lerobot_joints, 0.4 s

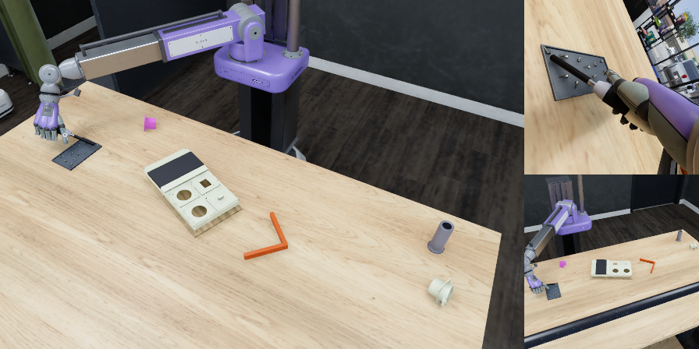R joints 36 87 265 32 -66 -80, 756 -399 28, 8 -17 -98, 84 55 -3, 0, tips 64 96 79, 21 43 86, 5 35 81, -11 34 77, -28 38 73. Torso joints 530. Base. Camera 1426 809 1021, -62 -33 -71, -48 88 1
{"j1.pos": 35.9, "j2.pos": 87.0, "j3.pos": 264.6, "j4.pos": 31.7, "j5.pos": -66.4, "j6.pos": -80.4, "grip.pos": 0, "thumb_x.pos": 64.3, "thumb_y.pos": 96.4, "thumb_z.pos": 78.6, "index_x.pos": 21.3, "index_y.pos": 43.3, "index_z.pos": 86.3, "middle_x.pos": 5.3, "middle_y.pos": 34.8, "middle_z.pos": 80.9, "ring_x.pos": -10.9, "ring_y.pos": 33.6, "ring_z.pos": 77.2, "little_x.pos": -27.8, "little_y.pos": 38.2, "little_z.pos": 72.7, "t1.pos": 530.0, "forward.pos": 0.0, "left.pos": 0.0, "turn_left.pos": 0.0}

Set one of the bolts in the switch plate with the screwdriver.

{"j1.pos": 35.6, "j2.pos": 86.8, "j3.pos": 259.4, "j4.pos": 31.7, "j5.pos": -66.2, "j6.pos": -80.2, "grip.pos": 0, "thumb_x.pos": 64.2, "thumb_y.pos": 95.6, "thumb_z.pos": 79.3, "index_x.pos": 21.4, "index_y.pos": 41.8, "index_z.pos": 82.4, "middle_x.pos": 5.3, "middle_y.pos": 33.9, "middle_z.pos": 75.0, "ring_x.pos": -10.9, "ring_y.pos": 33.1, "ring_z.pos": 72.6, "little_x.pos": -27.8, "little_y.pos": 38.5, "little_z.pos": 72.2, "t1.pos": 530.0, "forward.pos": 0.0, "left.pos": -0.2, "turn_left.pos": 0.0}
